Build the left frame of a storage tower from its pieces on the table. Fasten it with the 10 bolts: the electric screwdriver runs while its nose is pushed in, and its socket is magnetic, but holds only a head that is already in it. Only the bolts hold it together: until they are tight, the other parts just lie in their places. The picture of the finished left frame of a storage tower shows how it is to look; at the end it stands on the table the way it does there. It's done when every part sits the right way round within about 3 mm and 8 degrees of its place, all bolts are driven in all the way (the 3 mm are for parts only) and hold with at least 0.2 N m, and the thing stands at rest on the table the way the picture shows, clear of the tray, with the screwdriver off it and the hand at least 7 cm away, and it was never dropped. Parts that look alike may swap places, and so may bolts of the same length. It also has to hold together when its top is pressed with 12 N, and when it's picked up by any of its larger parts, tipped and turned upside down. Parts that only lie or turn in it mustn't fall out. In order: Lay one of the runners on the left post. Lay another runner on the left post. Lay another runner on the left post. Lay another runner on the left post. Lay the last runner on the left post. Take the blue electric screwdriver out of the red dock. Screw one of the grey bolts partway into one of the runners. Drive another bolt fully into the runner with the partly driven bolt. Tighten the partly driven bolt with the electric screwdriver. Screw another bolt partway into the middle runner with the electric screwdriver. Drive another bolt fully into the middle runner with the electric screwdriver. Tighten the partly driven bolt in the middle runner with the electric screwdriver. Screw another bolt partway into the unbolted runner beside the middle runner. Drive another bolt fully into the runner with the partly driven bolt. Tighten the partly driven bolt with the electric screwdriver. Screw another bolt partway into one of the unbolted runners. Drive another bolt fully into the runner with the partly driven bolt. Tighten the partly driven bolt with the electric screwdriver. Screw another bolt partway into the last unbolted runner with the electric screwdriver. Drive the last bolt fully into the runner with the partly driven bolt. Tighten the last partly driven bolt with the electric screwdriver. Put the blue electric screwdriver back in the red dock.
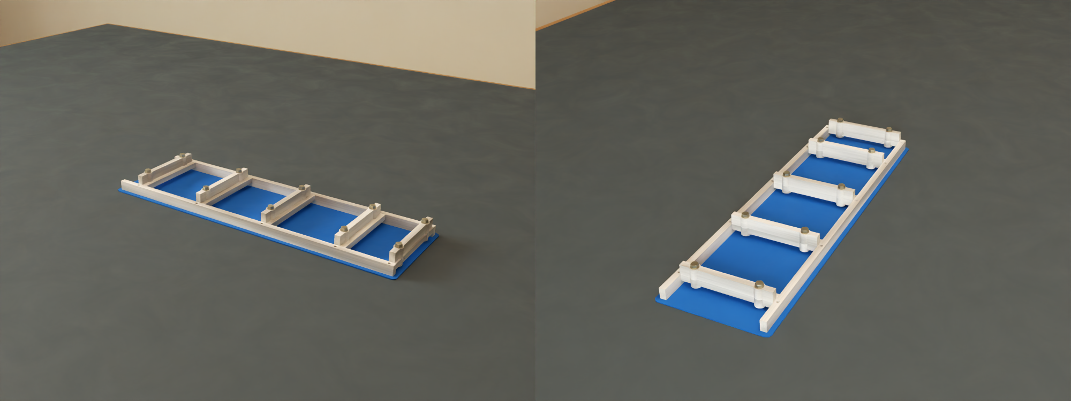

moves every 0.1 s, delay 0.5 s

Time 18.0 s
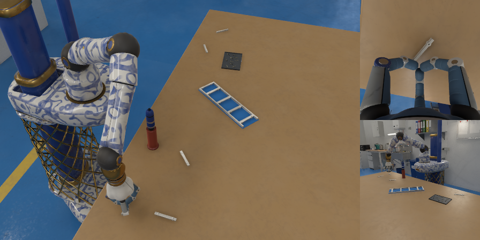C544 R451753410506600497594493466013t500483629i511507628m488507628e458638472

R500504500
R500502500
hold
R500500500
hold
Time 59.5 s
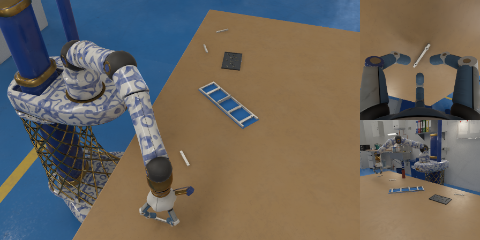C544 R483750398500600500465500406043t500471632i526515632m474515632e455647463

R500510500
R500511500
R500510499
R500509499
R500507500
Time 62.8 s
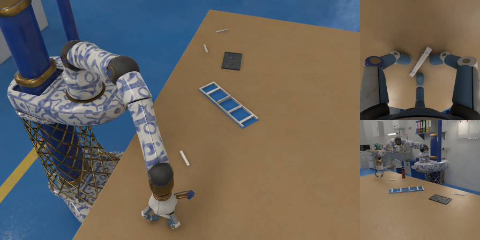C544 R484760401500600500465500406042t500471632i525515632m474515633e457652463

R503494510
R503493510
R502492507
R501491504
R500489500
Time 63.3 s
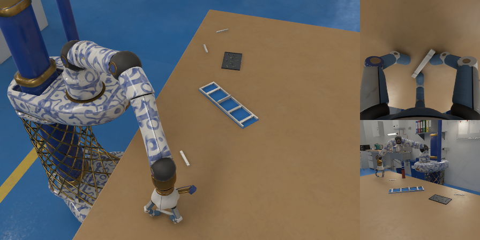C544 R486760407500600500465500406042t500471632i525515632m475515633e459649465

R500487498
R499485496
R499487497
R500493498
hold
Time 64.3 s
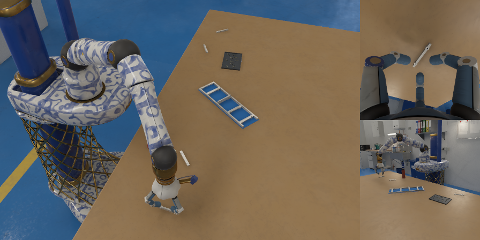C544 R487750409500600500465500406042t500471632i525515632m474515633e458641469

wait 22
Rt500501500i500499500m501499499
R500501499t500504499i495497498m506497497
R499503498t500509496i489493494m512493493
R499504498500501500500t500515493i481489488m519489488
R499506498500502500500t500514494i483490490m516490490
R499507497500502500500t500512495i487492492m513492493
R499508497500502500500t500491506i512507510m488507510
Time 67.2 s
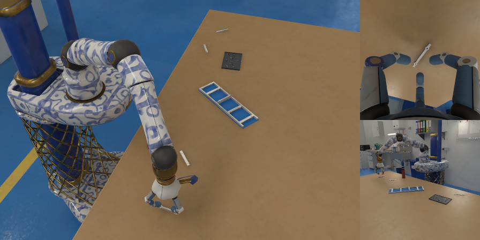C544 R487750409500600500465500406042t500471632i525515632m475515633e458641469

R499509497
R500510498500501500500t500490506
R500510499
R500510500
R500509500
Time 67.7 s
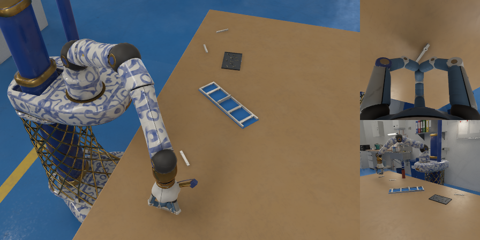C544 R487753407500600500463500407001t500489625i508503623m493503622e458644468

R500508500
R500505500
R500502500
hold
hold
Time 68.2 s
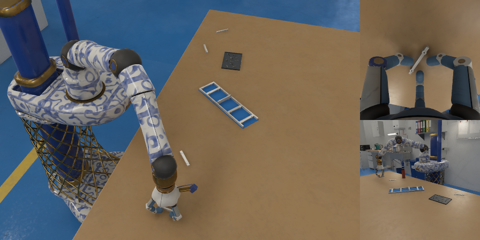C544 R486758407500600500462500408029t500477633i520511632m480511632e459648466

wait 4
Ri499500500
hold
hold
R500501500t500504500i497498500m503499500
R500502501t500505500i496497500m504498500
R500503502
Rt500503500i496498500m504498500
Rt500503501i496498501m503498501
Rt500503501m503498501
Rt500503501i496498501m504498501
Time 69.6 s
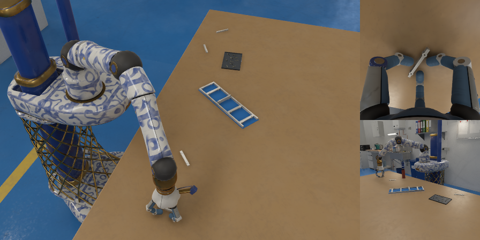C544 R486760407500600500462500407028t500478633i519511632m481511632e459649466

R499503500i499499500m502499500
Rt500501499i497498498m503498498
Rt500504498i494497497m505497497
Rt500505497i493496496m506496496
hold
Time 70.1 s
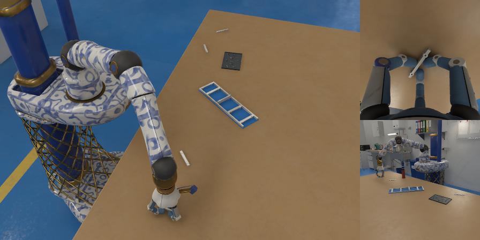C544 R487760407500600500462500407016t500484632i513508632m486509632e459649466

hold
Rm503497498
Rt500504499
hold
hold
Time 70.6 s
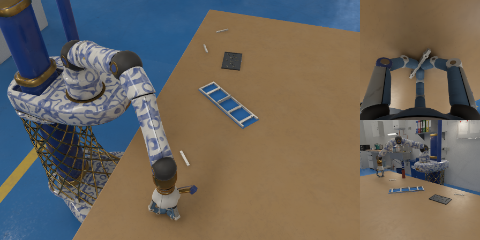C544 R486760407500600500462500407005t500488631i507506630m491506630e459649466

R499500500
R499499500
R500497500i497496497
R500495500
R500493500
R500492500
R500491500
R500490500
R500490500
R501491500
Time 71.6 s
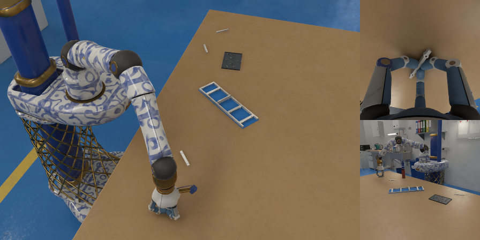C544 R486759407500600500462500408004t500488631i507506630m492506630e459648466

R500495500
R500498499
hold
hold
hold
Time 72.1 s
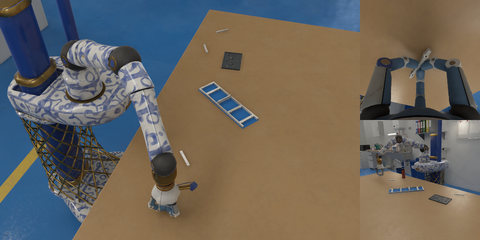C544 R486755407500600500462500407004t500488631i507506630m492506630e459645467

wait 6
R500498502
R502495506500499500500
R504491512500497500500
R507486520500495500500
R510483530500494500500
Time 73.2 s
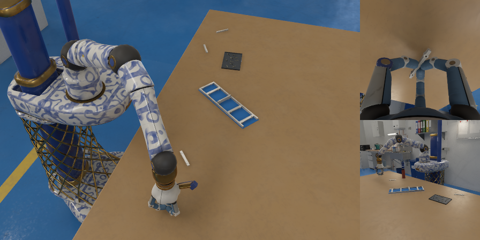C544 R486753407500600500462500407004t500488631i507506630m492506630e458645467

R513482539499493500500
R515486544500492500500
R515493547500492500500
R515498548500492500500
R515499549500492500500
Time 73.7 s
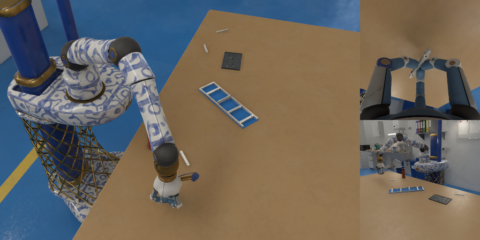C544 R488750411500600500466500406004t500488631i507506630m492506630e459640471

R515498549500492500500
R516498549500491500500
R516498549500491500500
R516500549500492500500
R515500549500492500500
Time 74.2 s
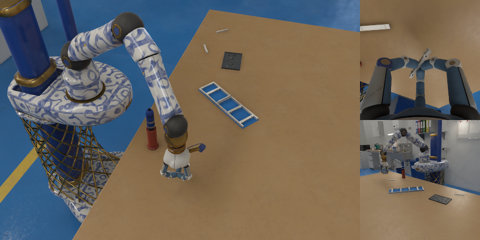C544 R497745436501600499480499402004t500488631i507506630m492506630e461628485

R516500549500492500500
R516500549500491500500
R517500548500491500500
R516500548500492500500i497497498
R516500549500492500500
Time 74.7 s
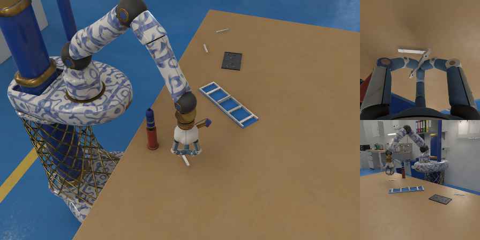C544 R506744462502600498495498400004t500488631i507505630m492506630e464622499

R516500550500492500500
R515500549500492500500t500505497i496496497m504496497
R514500549500491500500
R515500549500491499500
R515500550499492499500
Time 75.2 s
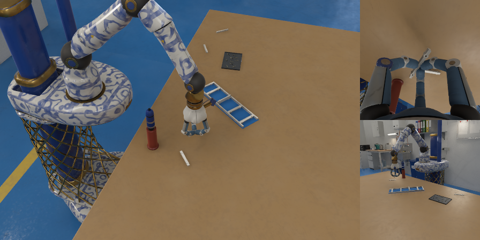C544 R515744487502600497511497401004t500488631i507505630m492506630e466621513

R516500550499492500500
R516500549500491500500
R516500548500491499500
R515500548500492499500
R515500550500492500500
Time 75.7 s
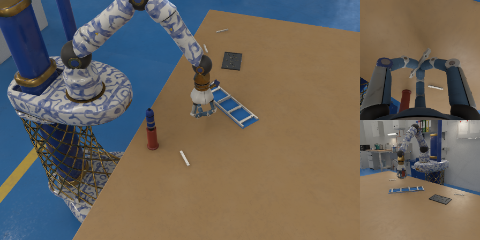C544 R523744512503600497526496403004t500488631i507505631m492506631e468622527

R515502549499492500500
R515507547499491500500
R515512543500492499500
R512516536500493499500
R508517527500495499500
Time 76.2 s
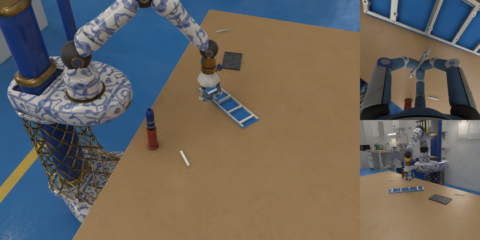C544 R532744538503600496540495408004t500488631i507505631m492506631e470626540

R505515517500497499500
R502511508
R501507502
R500503500
hold
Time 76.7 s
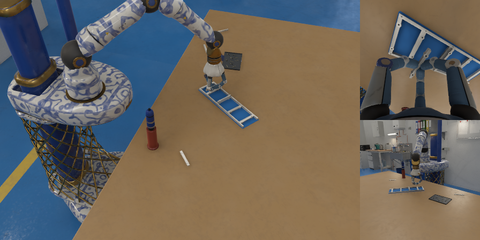C544 R539749558504600495551494414004t500488631i507505631m492506631e473637551

hold
hold
hold
hold
hold
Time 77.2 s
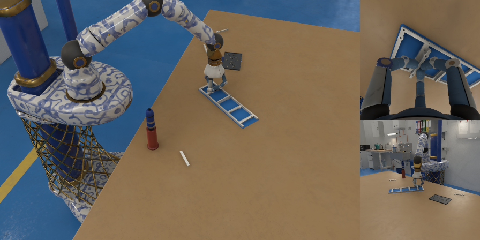C544 R540754563504600495554494416004t500488631i507505631m492506631e475642554

hold
R500500500
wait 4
R500501500
R500503500500499500500
R500505500
R500506500
R500505500499500500500
hold
R500500500500500500500
hold
hold
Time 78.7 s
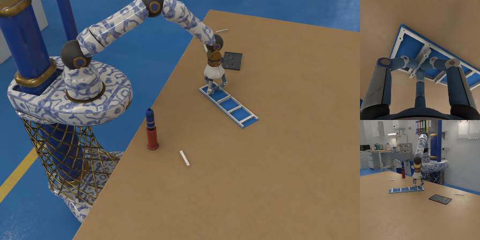C544 R541756563505600495554494416004t500488631i507505631m492506631e475643554

hold
R500500500
hold
R500501500
hold
R500501500
hold
R500501500
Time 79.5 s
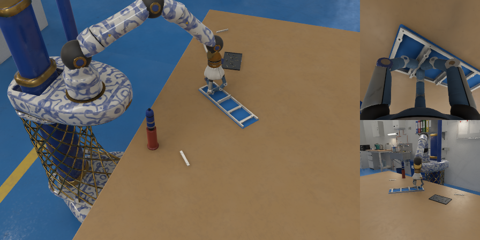C544 R541757563504600495554493416004t500488631i507505631m492506631e476644554

R500500500
Rt500505498
hold
hold
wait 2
Rt500504498i496497498m503497498
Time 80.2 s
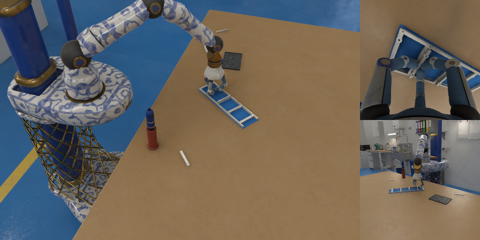C544 R541757563504600495554493416004t500488631i507505631m492506631e476644554

Rt500501499i499499499m501499499
Rt500499500i501500500m499500500
Ri501501500m499501500
Rt500498500i502501500m498501500
Rt500497500i503501500m497501500
Rt500494500i507503500m495502500
Rt500493501i507503501m494502501
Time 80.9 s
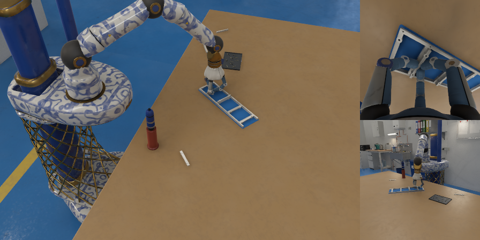C544 R541757563504600495554493416004t500488632i507506631m492506631e476644554

Rt500494501
Rt500498501i503501501m497501501
Rt500501500i502500501
R500499500t500502500
hold
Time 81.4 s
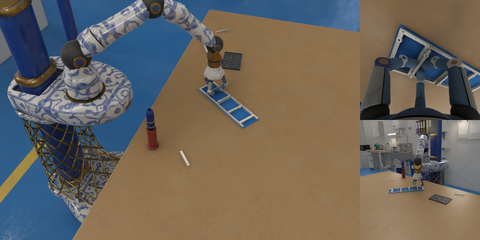C544 R541757563504600495554493416012t500484631i510508631m489508631e476644554

R500497500
R500494500
R500491500m499500501
R500490500
R500491500
R500491499
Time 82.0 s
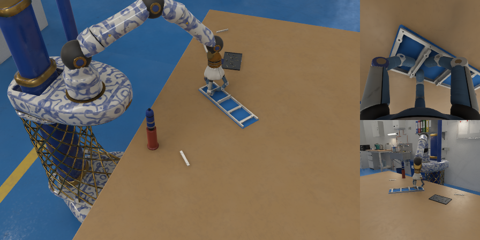C544 R541757563504600495554493416021t500481632i516509632m484509632e476644554

R500494499
hold
hold
hold
hold
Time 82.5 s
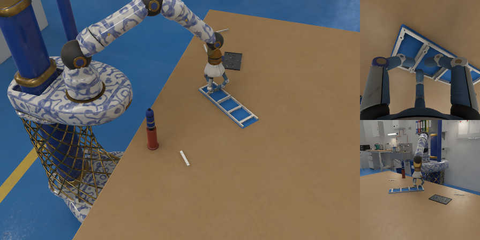C544 R541753563505600495554493416021t500481632i516509632m484509633e475642554

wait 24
Ri501500500
R499498498500501500500t500494500i506503500m495503500
R497495494500503501500t500495500i505503500
R494491486500506502500t500495500
R491488477500510502500t500494500i506503500m494504500
R487486468499514503500i505503500m495503500
R484487461499516504500
R483491458498517505500
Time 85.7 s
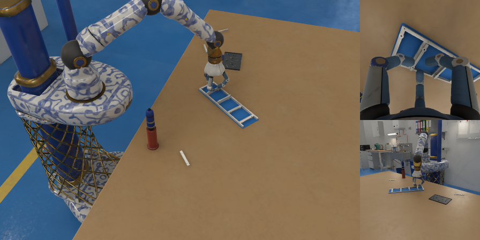C544 R541751562504600495554493416027t500478632i519511632m481511633e474641554

R482495456498517505500
R480498456498517504500
R479500455497518504500
R479500454497518504500
R481500454497517504500
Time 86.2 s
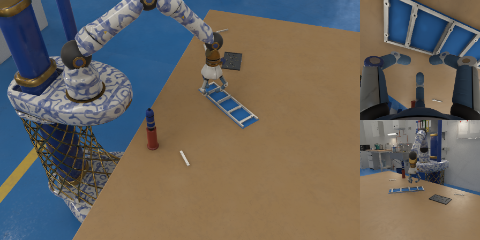C544 R534745547498600494534495406042t500471632i525515633m475515633e472633549

R481499454496517504500
R481499454496517504500
R481499454496517504500
R480499454496517504500
R480498455495517504500
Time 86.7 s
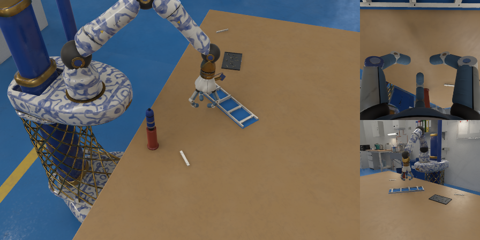C544 R523745524489599492503493400043t500471632i526515633m474515633e471628541

R481499455494517504500
R483502456494517503500
R483507458494517503500
R484510461494515503500
R486513465495513503500
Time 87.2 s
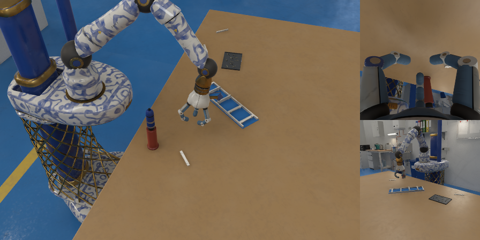C544 R512744501480597491474486405043t500471632i526515633m474515633e472628533

R489512473496510502500
R492509482497507501500
R496505491498504501500
hold
hold
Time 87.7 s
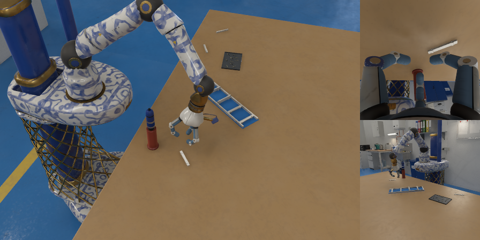C544 R503747479471595489449475418043t500471632i526515633m474515633e476632526

hold
hold
hold
hold
hold
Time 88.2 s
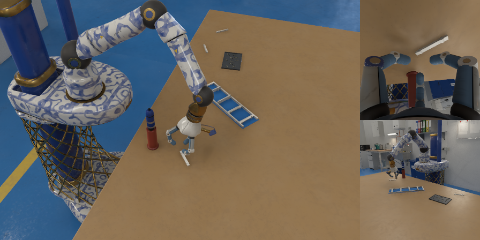C544 R500751472467594489442471424043t500471632i526515633m474515633e478637522

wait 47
R500500499500501499500
R500501498500504497500
R501501495500508494500
R503502493500512490500
R504503490500517487500
R504504487501521484500
R503505486502522484500
R502505488503520486500
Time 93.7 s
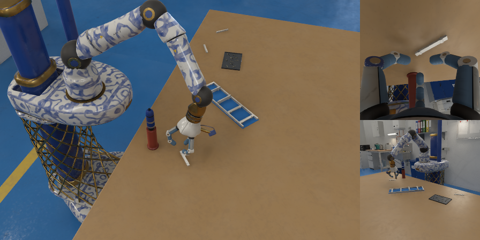C544 R500751472470595490438472426043t500471632i526515633m474515633e478636522

R502507492503515489500
R502508494502510493500
R500509497502505496500
R500510499
R499508500
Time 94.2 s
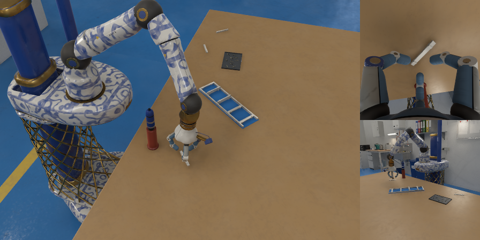C544 R502753466491600497413491452043t500471632i526515633m474515633e475632514

R500505500500500500500
R500503500
hold
hold
hold
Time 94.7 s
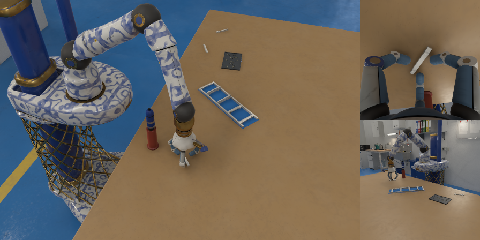C544 R503758464500600501407500463043t500471632i526515633m474515633e474632506

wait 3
R500501500
hold
hold
R500501500
R501501500
R501501500
R500501500
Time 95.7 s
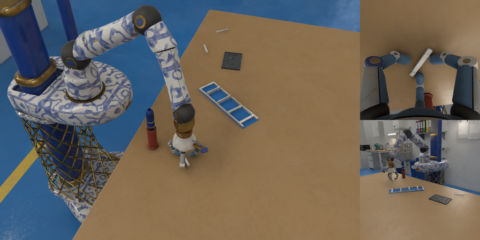C544 R503759464500600501407500463043t500471632i526515633m474515633e474633505

hold
R500500500
hold
hold
hold
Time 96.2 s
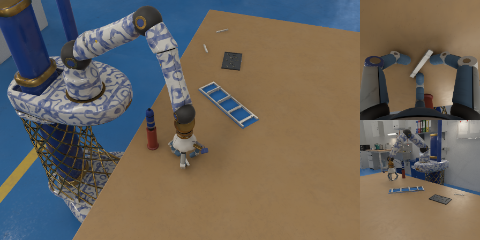C544 R503760464500600501407500463043t500471632i526515632m474515633e474634505

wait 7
R502500501
R505500502
R508499503499500500500m500501500
R509497504
R510495505
R510494505m500499500
R509493504m500499500
R506492503
R502490501
R499488499
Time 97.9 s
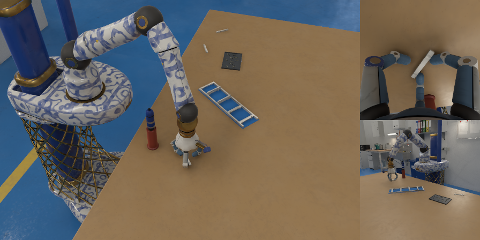C544 R506759465500600500407500463043t500471632i526515632m475515633e475634507

R497487499
R496486499
R497488499
hold
hold
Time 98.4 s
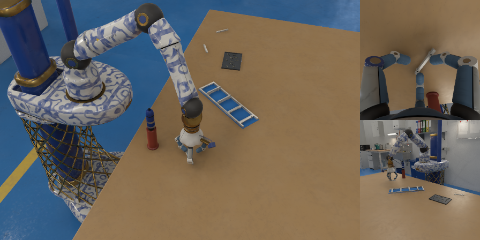C544 R510755467500600500407500463043t500471632i526515632m474515633e475633510

hold
hold
hold
hold
hold
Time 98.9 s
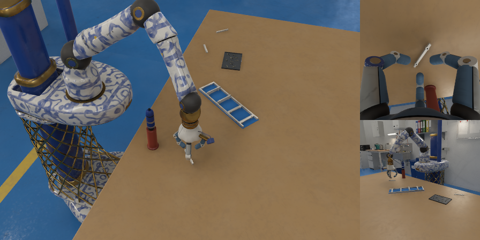C544 R508750466500600500407500463043t500471632i526515632m475515633e473629511

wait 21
Rt500502500i499500500m501500500
Ri499499500m502499500
R499501499t500506498i493496497m507496497
R498503499t500510495i486492492m514492492
R497505499t500515492i480489487m519489487
R496506498500501500500t500513494i484490490m516491490
R496508498t500494505i508504507m492505507
R496509498i512507510m488507510
R497509499t500491506i511507509
R498509499m495503503
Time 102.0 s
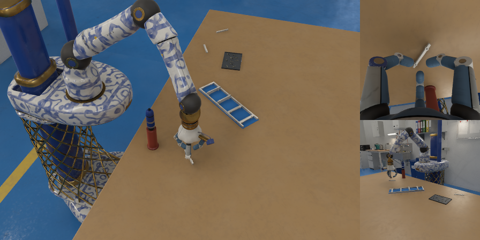C544 R508751466500600500407500463021t500480629i516509627m485509627e473630511

R499510500
R500509500
R500508500
R500506500
R500504500
